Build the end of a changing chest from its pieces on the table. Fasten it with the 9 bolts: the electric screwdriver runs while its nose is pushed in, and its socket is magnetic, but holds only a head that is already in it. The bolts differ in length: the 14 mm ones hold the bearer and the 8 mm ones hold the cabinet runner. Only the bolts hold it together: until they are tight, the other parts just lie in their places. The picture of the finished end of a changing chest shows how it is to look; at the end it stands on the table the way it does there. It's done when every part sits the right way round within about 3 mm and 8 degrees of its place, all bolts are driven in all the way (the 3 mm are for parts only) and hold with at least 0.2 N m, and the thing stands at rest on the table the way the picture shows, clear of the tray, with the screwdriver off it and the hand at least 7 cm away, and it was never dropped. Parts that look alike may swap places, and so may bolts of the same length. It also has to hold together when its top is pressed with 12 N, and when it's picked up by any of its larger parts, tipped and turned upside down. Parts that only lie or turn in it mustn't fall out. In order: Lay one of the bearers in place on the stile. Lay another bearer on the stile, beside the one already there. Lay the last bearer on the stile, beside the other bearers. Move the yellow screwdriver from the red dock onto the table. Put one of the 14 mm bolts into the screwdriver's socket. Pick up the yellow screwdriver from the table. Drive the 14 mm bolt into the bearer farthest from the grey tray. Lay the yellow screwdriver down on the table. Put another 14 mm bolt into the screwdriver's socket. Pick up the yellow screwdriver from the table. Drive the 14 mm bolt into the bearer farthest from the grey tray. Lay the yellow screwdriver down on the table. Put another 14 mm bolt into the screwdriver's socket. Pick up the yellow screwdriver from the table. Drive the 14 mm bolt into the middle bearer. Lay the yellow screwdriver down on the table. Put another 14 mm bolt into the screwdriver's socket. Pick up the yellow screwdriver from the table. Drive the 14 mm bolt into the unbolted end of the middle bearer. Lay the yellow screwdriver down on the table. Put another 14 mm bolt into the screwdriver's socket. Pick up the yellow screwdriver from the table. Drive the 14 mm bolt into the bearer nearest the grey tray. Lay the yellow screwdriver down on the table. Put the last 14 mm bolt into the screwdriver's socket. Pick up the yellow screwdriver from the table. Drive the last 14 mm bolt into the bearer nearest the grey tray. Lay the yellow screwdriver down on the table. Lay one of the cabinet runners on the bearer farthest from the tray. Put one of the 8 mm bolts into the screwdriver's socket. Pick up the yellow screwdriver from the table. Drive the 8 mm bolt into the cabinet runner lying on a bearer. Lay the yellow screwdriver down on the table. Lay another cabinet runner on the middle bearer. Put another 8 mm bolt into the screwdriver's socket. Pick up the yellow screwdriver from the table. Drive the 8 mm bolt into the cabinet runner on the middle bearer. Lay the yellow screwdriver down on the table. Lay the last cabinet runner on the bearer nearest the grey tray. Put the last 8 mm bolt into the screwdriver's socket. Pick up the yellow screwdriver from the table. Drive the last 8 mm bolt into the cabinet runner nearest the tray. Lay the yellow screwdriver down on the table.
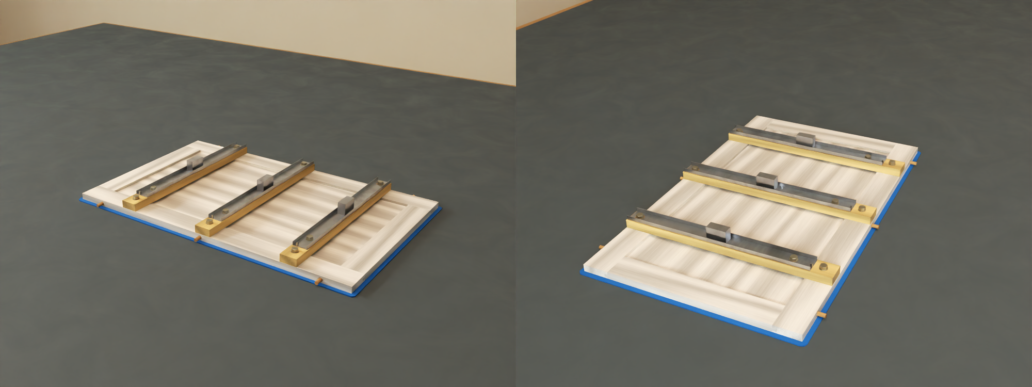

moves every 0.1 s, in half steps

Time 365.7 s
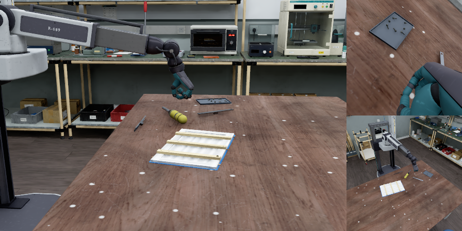C515 R503589647464593505593535513000t518543603i520554602m507532572r492529566l483531558e472528637

R466500465506482510500
R465500464506482510500
R465500464506482510500
R465500464503480511500
R465502467503480511500
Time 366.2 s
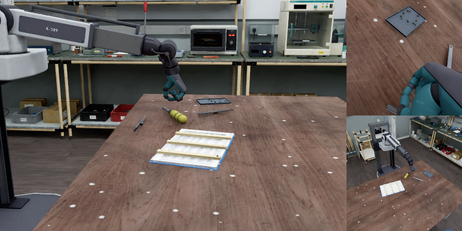C515 R493589637455589502585542531000t518543603i520554602m507532572r492529566l483531558e468528626

R469506468504482509500
R478508477503488508500
R487508486502494505500
hold
R499502497
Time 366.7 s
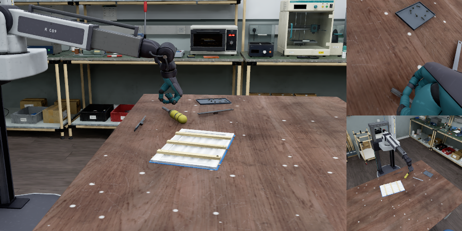C515 R488591633451587500581545538000t518543603i520554602m507532572r492529566l483531558e467530621

hold
R501500498
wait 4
R500500500499498502500
R498502504497498505500
R497502510495500509500
R496504516494500512500
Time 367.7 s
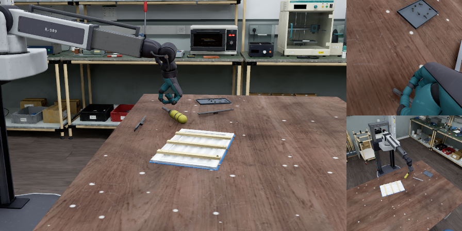C515 R488591634449586499579548538000t518543603i520554602m507532572r492529566l483531558e469530623

R494506520492500516500
R494506521493500519500
R494506521493500519500t501503498
R494506520494500517500
R493510519495500513500
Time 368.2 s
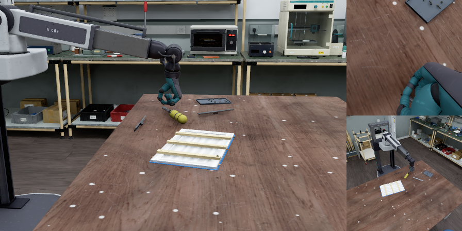C515 R485592640435576493570563534000t518543603i520554602m507532572r492529566l483531558e475532630

R495514515
R497516510499500502500t500503498
R499516502
R502514496
R503508495
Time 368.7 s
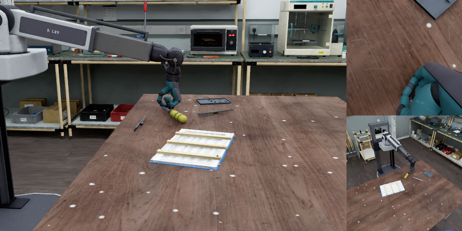C515 R484596642433574492568565533000t518543603i520554602m507532572r492529566l483531558e476536633

hold
hold
R499500497
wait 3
Rm500500501
R502500496t501505497i501496498m499500500r500500498
Rm500500499l501500500
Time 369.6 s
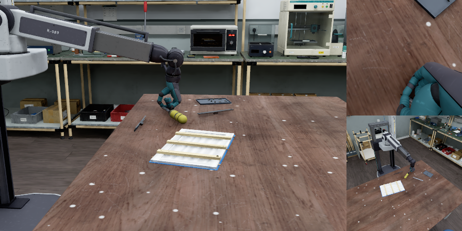C515 R485596641433574492568565533000t518543603i520554602m507532572r492529565l483531558e476536632

R503500495m500500498
Rt500506496r500500498
R502498496r500500498l501500500
R502498496
hold
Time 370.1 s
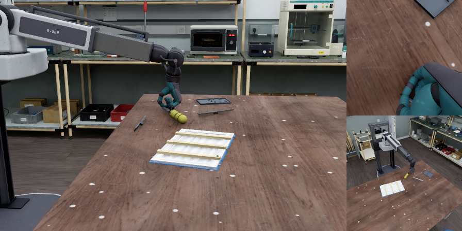C515 R485596641433574492568565533000t518543603i520554602m507532570r492529565l483531557e476536632

R501498494
R500498496503500495500
R500500496506500488500
R499502497509500482500
R499502497508500479500
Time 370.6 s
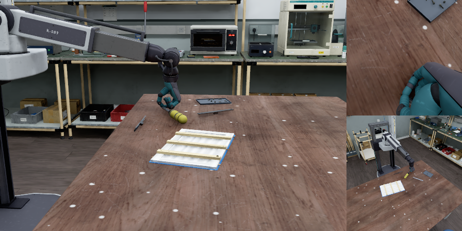C515 R485596641441580495574557536000t518543603i520554603m507532570r492529564l483531557e472535630

R501500498508500479500
R501498498508500479500
R501498498510500480500
R499498497510500480500
R497498496508500479500
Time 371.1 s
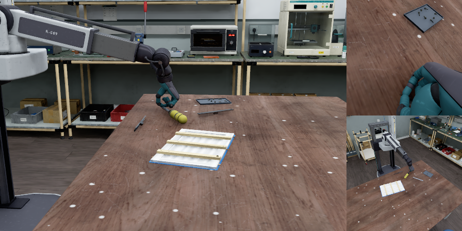C515 R486596641457590502583539540000t518543603i520554603m507532570r492529564l483531557e462535626

R497500496507500481500
R498502499509500482500
R499502497510500480500
R501502498508500479500
R501500498508500479500
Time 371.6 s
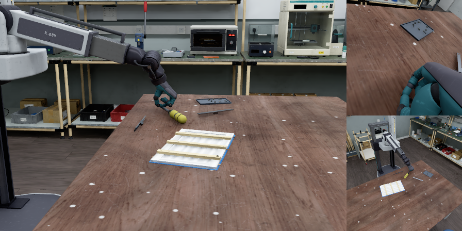C515 R486597641474596508588521542000t518543603i520554603m507532570r492529564l483531557e453537623

R501498498507500481500
R499498497507502481500
R497500496510502480500
R497502496510500480500
R499502497508500479500
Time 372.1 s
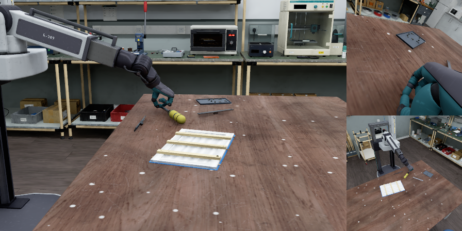C515 R486597641491598516590501543000t518543603i520554603m507532570r492529564l483531557e444540620

R499502497507500481500
R501502498509500482500
R503500499510500480500
R501500498508500479500
R499500497508500479500
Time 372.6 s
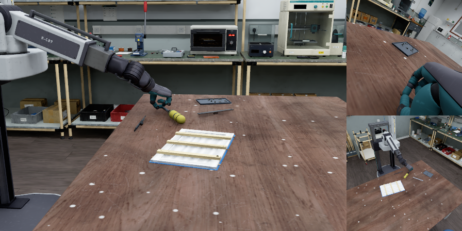C515 R487597641507597523589484542000t518543603i520554603m507532570r492529564l483531557e437544617

R497500496510500480500
R499502497509500482500
R499502497507500481500
R501502498508500479500
R503502499510500480500
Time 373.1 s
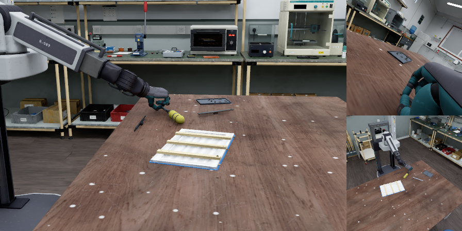C515 R487597641526592531584463540000t518543603i520554603m507532570r492529564l483531557e431550615

R503502499509500482500
R501500498507500481500
R499500497508500479500
R499500497507500486500
hold
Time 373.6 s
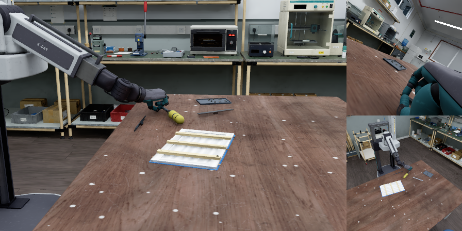C515 R487597641540584536577448537000t518543603i520554603m507532570r492529564l483531557e427557613

hold
hold
R502500496
hold
hold
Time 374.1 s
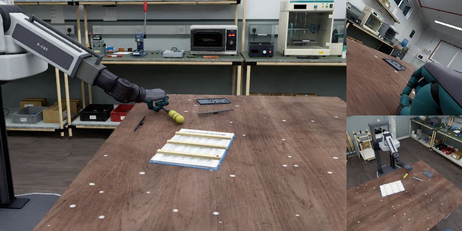C515 R487597641539584536577448537000t518543603i520554603m507532570r492529564l483531557e427557613

hold
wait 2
R501500503t500504497i500498499
R498500508t500503497
R495500511i500499499m500500502r499500499l500500502
R495500509t501502498m500500503r499500501l500500503
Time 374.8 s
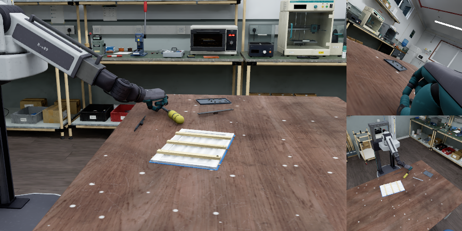C515 R486597643539584536577448537000t517543603i520554603m507532571r492529565l483531557e426557614

R497502510i500499500m500501505r499500502l500500504
R497502510m500501505r500501503l501500505
R497500510t500500501i500499499m500501504r500501503
R497500510m500501503l501500504
R501500498m500501503r500500501
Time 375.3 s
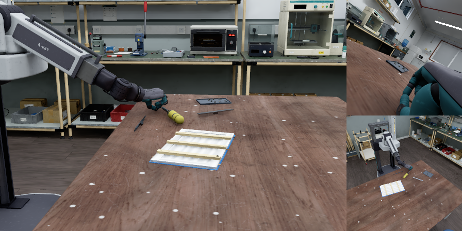C515 R485597645539584536577448537000t518543603i520553602m507533577r492530570l483531562e425557617

Rr500500501l500500503
hold
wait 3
Rm499500501
hold
R500494500t500498500i500502501m500500502r500500501l500501502
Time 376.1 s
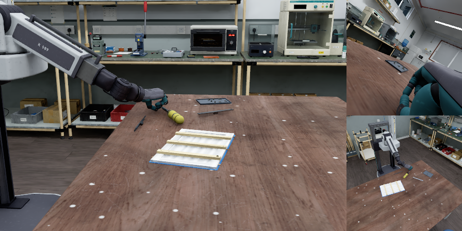C515 R486597644539584536577448537000t518543603i520553602m506534579r492530572l483531564e425557616

R499486502t500494502i499506502m500501504r499501503l500500504
R501476503499500502500t500491501i499508502m500501505r499500505l500500505
R502468501498500504500t499497501i499502501m500501505r500501504l500500504
R504472497495502506500t499497500i499502501m500501503r500501503
R506480492491502509500t500496501i499504501m500501502l500501502
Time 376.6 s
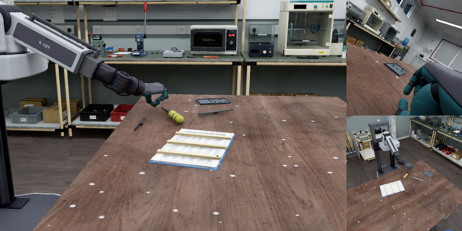C515 R486591645537586534579451537000t517537605i519559604m507535585r492531577l482531569e425550617

R508488488490502511500t500492499i499508501
R509490487489502512500t500490500i499510501l500501501
R508490488489504512500t499490499i499511500l500501501
R508490488489504512500t499491501i499509500
R508492488489502512500
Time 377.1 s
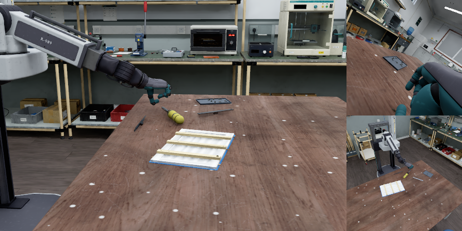C515 R487588642529592526584462539014t517525604i517571605m507536586r491532578l482532570e428543618

R508492488489502512500
R508492488489502512500
R510490489489502512500
R511492488488504514500
R509492487488504514500
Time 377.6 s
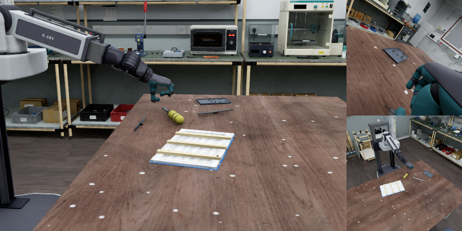C515 R489586638517597515589478541020t516521605i517575605m507536586r491532578l482532570e434536619

R510492485488504514500
R511490483487504516500
R510490485487502516500
R510490485487502516500
R508494488489502512500
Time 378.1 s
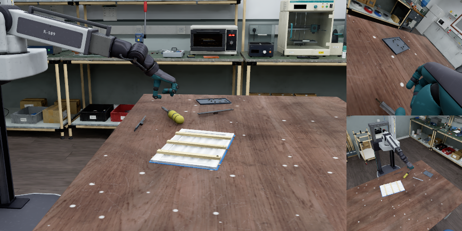C515 R491584634504600503592495539020t516521605i517575605m507536586r491532578l482532570e441529620

R506496492494502508500
hold
R501498498499500502500
hold
hold
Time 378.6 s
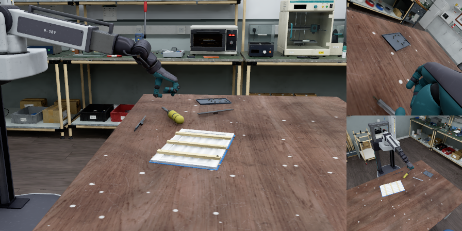C515 R491583633500600500592500539020t516521605i517575605m507536586r491532578l482532570e443527621

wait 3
Rt501497504i499504506m499503506r500500501
Rt503489511i500514513m498512520r499505517l500501507
Rt500479516i502523514m498538534r496525537l497512524
Rt497474512i503521508m498558530r496551541l492543534
Rt498481506i504512502m499550517r496564526l489560524
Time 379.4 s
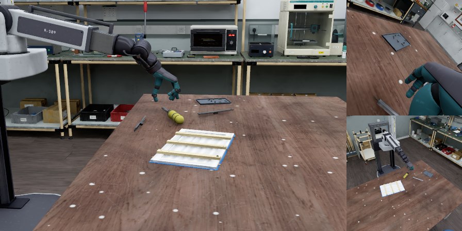C515 R491583633500600500592500539066t517502621i518597620m504568619r488553613l479544594e443527621

Rt500489501i503506499m501531504r499547508l493553507
Rt501495500i502504499m500517499r501527498l497533494
Rr501512497l500515493
hold
R502500496t498504500i500499501m500496500r500501499l501497502
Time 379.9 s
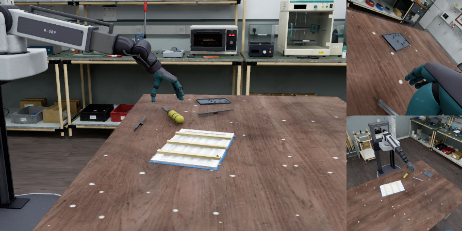C515 R491583633500600500592500539093t517490622i521603619m504605623r487605620l472601599e443527621

R505502491t498508500i500495502m500491500r500495499l501492504
R510502480t499511500i500492502m500488500r500491500l500491504
R515500467t500511500i500491502m500489500r500490499l500492503
R517498457t500511500i500491502m500489500r500489500l500492503
R521500450t500511500i500493502m500495500r500489500l500495502
